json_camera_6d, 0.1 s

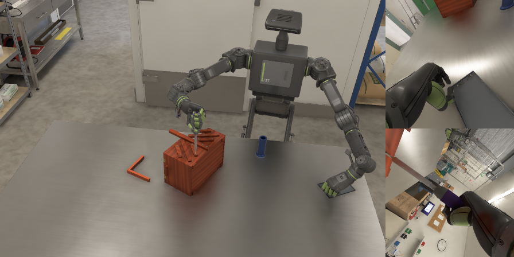R 7 4 1580, -10 69 -72, 99 14 -1, 0, tips 35 63 103, 20 37 69, 5 36 68, -9 32 63, -22 38 55. L 639 299 1798, -4 73 68, 97 -13 19, 0, tips 18 -36 107, 19 -58 108, 6 -44 74, -10 -40 66, -21 -39 59. Base. Camera 2090, 1 -80 -60
{"right": {"position": [0.007, 0.004, 1.580], "rotation": [-0.094, 0.711, 0.697, 0.990, 0.138, -0.007], "gripper": 0.000, "thumb": [0.035, 0.063, 0.103], "index": [0.020, 0.037, 0.069], "middle": [0.005, 0.036, 0.068], "ring": [-0.009, 0.032, 0.063], "little": [-0.022, 0.038, 0.055]}, "left": {"position": [0.639, 0.299, 1.798], "rotation": [-0.228, -0.671, 0.706, 0.973, -0.131, 0.190], "gripper": 0.000, "thumb": [0.018, -0.036, 0.107], "index": [0.019, -0.058, 0.108], "middle": [0.006, -0.044, 0.074], "ring": [-0.010, -0.040, 0.066], "little": [-0.021, -0.039, 0.059]}, "base": [0.000, 0.000, 0.000]}

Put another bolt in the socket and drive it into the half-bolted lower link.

{"right": {"position": [0.007, 0.006, 1.580], "rotation": [-0.093, 0.708, 0.700, 0.991, 0.137, -0.007], "gripper": 0.000, "thumb": [0.034, 0.066, 0.102], "index": [0.021, 0.045, 0.058], "middle": [0.005, 0.044, 0.059], "ring": [-0.010, 0.043, 0.052], "little": [-0.022, 0.038, 0.055]}, "left": {"position": [0.639, 0.299, 1.798], "rotation": [-0.228, -0.671, 0.706, 0.973, -0.131, 0.190], "gripper": 0.000, "thumb": [0.018, -0.036, 0.107], "index": [0.019, -0.058, 0.108], "middle": [0.006, -0.044, 0.074], "ring": [-0.010, -0.040, 0.066], "little": [-0.021, -0.039, 0.059]}, "base": [0.000, 0.000, 0.000]}
